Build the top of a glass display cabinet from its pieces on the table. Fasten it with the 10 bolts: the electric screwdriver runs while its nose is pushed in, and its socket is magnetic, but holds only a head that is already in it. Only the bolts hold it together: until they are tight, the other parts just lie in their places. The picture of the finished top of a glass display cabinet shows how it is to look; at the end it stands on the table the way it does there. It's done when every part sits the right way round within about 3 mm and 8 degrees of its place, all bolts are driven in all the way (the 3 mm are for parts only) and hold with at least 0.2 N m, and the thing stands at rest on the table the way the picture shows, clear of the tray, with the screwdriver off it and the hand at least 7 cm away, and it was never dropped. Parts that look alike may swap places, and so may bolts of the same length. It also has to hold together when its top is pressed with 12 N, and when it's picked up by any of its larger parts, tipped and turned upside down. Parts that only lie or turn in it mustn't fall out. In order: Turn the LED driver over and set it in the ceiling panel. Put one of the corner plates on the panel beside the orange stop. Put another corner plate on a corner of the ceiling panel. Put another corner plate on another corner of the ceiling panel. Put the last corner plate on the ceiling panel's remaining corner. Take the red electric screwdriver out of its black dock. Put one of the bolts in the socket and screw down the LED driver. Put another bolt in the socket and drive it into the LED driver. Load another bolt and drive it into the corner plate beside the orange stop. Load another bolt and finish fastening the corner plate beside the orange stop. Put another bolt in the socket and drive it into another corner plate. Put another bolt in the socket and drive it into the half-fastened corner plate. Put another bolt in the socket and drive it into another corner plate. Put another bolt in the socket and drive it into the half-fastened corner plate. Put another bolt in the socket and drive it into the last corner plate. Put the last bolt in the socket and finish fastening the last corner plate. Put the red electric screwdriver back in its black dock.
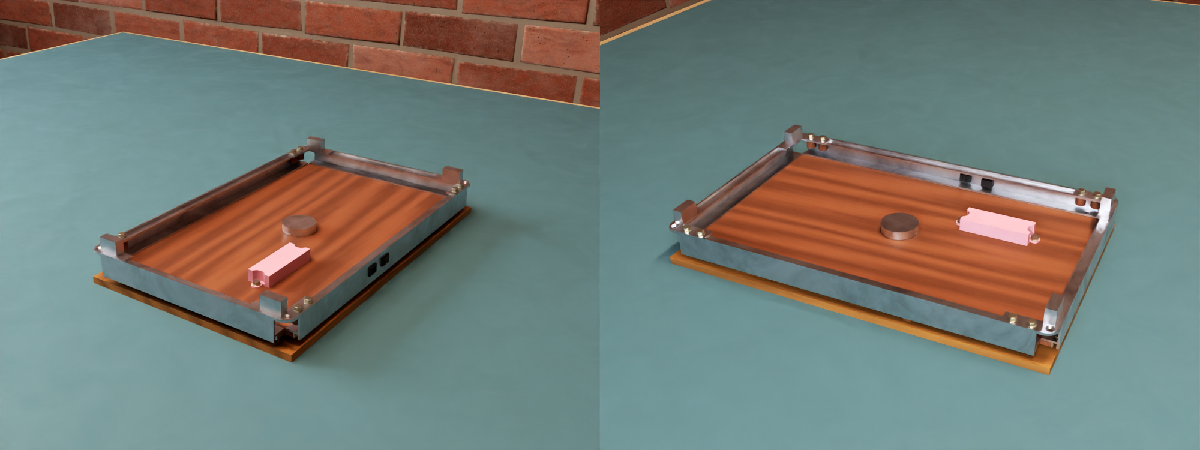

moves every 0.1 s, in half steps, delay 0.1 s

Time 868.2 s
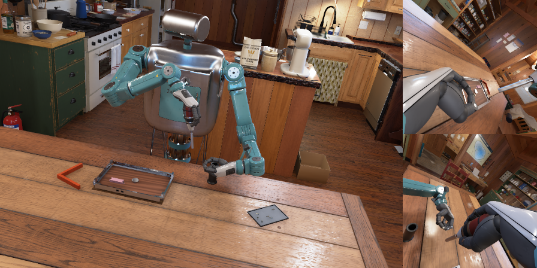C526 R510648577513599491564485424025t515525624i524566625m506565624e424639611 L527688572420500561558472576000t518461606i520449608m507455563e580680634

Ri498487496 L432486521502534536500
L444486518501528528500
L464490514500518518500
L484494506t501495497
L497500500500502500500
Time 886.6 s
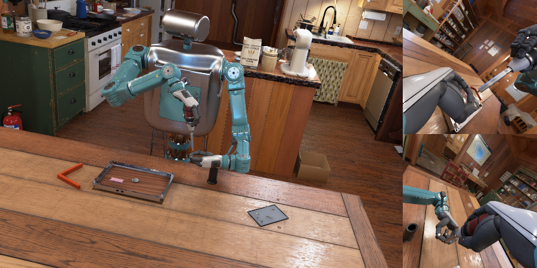C526 R510648577513599491564485424025t517525624i523566625m507565624e424639612 L514683576420505560560496580000t518460605i520449607m507455564e575683637

hold
hold
Lm500500501
Rt502534487
hold
Ri499486496
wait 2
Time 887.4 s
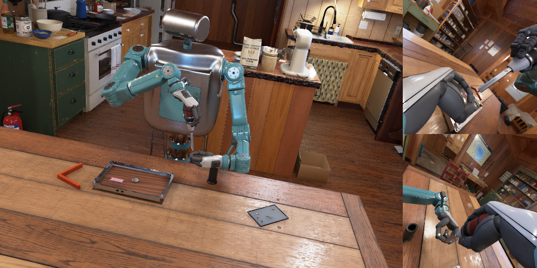C526 R510648578513599491563485424025t516525624i524566625m507566624e424639612 L514683576420505560560496580000t518460605i520449607m507455564e575683637

hold
hold
hold
hold
hold
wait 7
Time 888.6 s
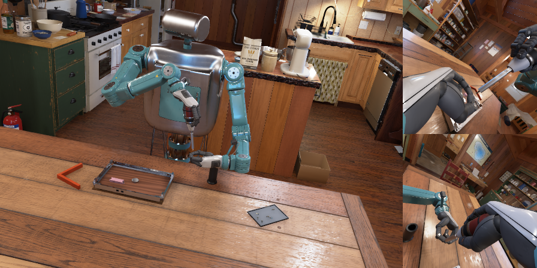C526 R510648578513599491564485424025t516525624i524566625m507566624e424639612 L514683576420505560560496580000t518460605i520449607m507455564e575683637

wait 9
Rm499488496
hold
hold
Rm500488495
hold
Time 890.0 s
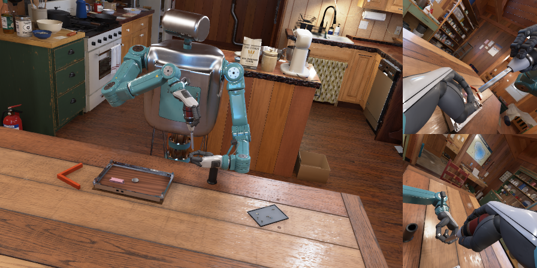C526 R510648578513599491564485424025t516525624i524566625m506566625e424639612 L514683576420505560560496580000t518460605i520449607m507455564e575683637

hold
hold
hold
hold
hold
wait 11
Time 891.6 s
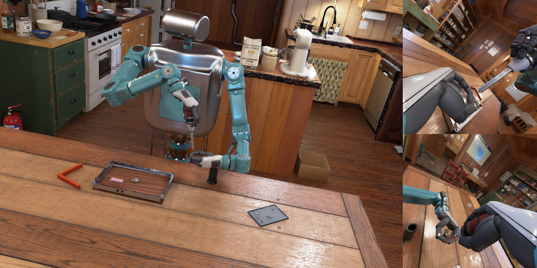C526 R510648578513599491564485424025t516525624i524566625m507566624e424639612 L514683576420505560560496580000t518460605i520449607m507455564e575683637

hold
hold
hold
hold
hold
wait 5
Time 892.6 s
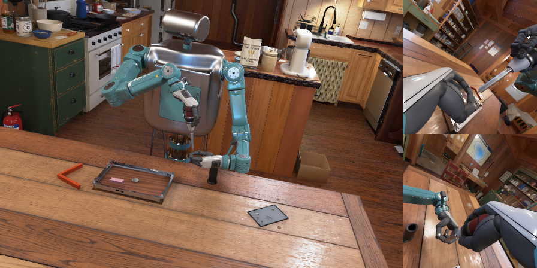C526 R510648578513599491564485424025t516525624i524566625m507566624e424639612 L514683576420505560560496580000t518460605i520449607m507455564e575683637

hold
hold
hold
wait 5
Rt502533487
hold
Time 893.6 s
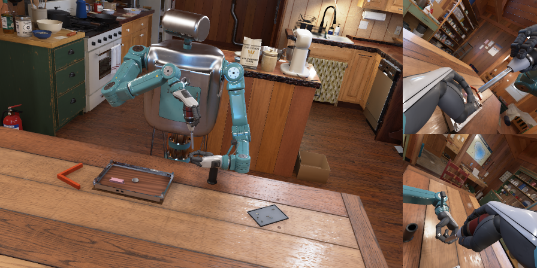C526 R510648578513599491564485424025t516525624i524566625m507566624e424639612 L514683576420505560560496580000t518460605i520449607m507455564e575683637

hold
hold
hold
hold
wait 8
R492500500500502500500 L502500496
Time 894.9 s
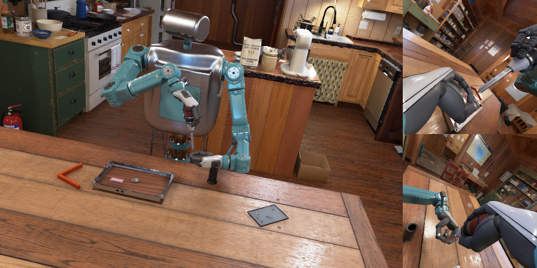C526 R510648578513599491564485424025t516525624i524566625m507566624e424639612 L514683576420505560560496580000t518460605i520449607m507455564e575683637

R466508495497504500500 L509502481496498496500
R440518490497506500500 L507502466491498490500
R420526486496508498500 L485506460484496482500t499500500i500499500m500501503
R409530485496510498500 L455512460480494475500t500503501i499494501m500500506
R404532487494510500500 L425520462473492467500t500505501i499491501m500500506
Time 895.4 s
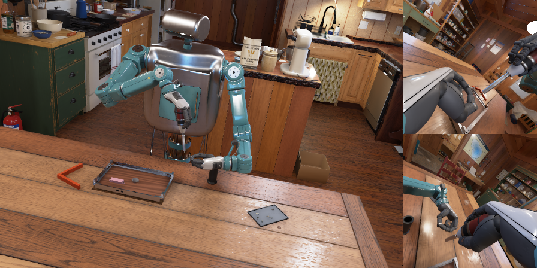C526 R499652575513598488560483422025t516525624i524566625m507566624e414643616 L514684570420514558559497581000t518460605i520449607m507456565e575681632

R403532488494510500500 L407524463468492464500t500505501i498493500m499500506
R401534489494510500500 L404524465464492463500i499496500m499501505
R399536489494510500500 L405524467462494461500
R399536489494510500500 L402522470459494461500e463490471
R400534488494512500500e431500570 L400524469455494462500e472482463
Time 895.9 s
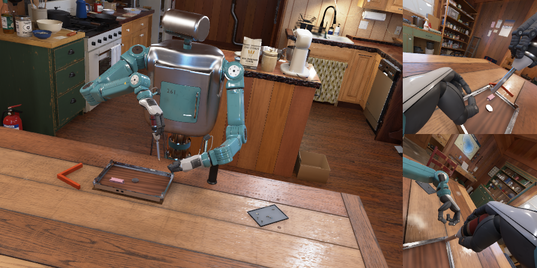C526 R470662572513597481552477418025t516525624i524566625m507566624e390649635 L489693559430558542554504584002t518466606i518440608m506457574e564678622

R402536487494512500500 L399528472454494464500e475474458
R402536487494512500500 L402534472451494464500e464472460
R404538489494512500500 L405536473447494465500
R406536491493512498500 L406536474445496466500
R404536492493512498500 L415534480446496470500
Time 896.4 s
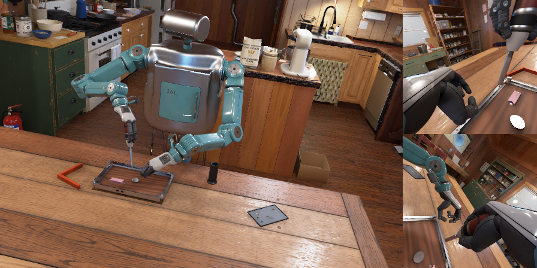C526 R444672568511596475543472414025t516525624i524566625m507566624e376648653 L464703549454589506554523581002t518466606i518440608m506457574e551672615

R405536494494510500500 L424532485449496473500e426496510
R411536494494510500500 L438528488453494478500e437492508
R422534495494510500500 L452522489463496483500e450490507
R442532496497508500500 L475514496478498490500
R462530497497506500500
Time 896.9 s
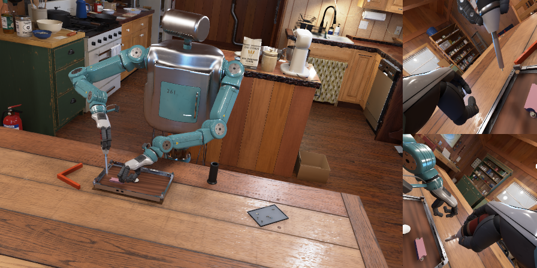C526 R423681566510595469535467412025t516525624i524566625m507566624e370644664 L449709544473592471559540570002t518466606i518440608m506457575e537671616

R480528496
R492524497
hold
R500502500 L500500500
hold
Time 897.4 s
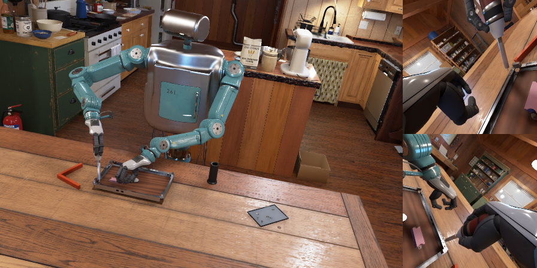C526 R417688565509594467533466412025t516525624i524566625m507566624e370646666 L448710544474591467559542569002t518466606i518440608m506457574e536671617

hold
hold
hold
hold
hold
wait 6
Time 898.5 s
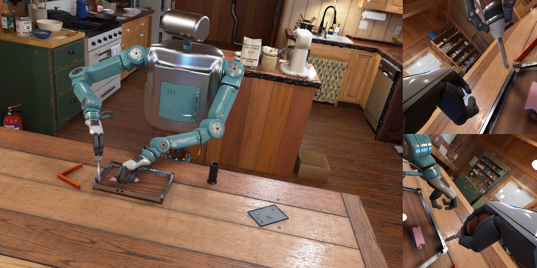C526 R417688565509594467533466412025t516525624i524566625m507566624e370646666 L448710544474591467559542569002t518466606i518440608m506457574e536671617

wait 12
Ri497486495
hold
hold
hold
hold
hold
hold
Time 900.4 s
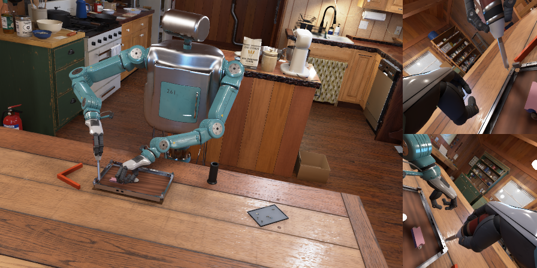C526 R417688565509594467533466412025t516525624i524566625m507566624e370646666 L448710544474591467559542569002t518466606i518440608m506457574e536671617

hold
hold
hold
hold
hold
hold
Ri498487496
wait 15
Rt502533487
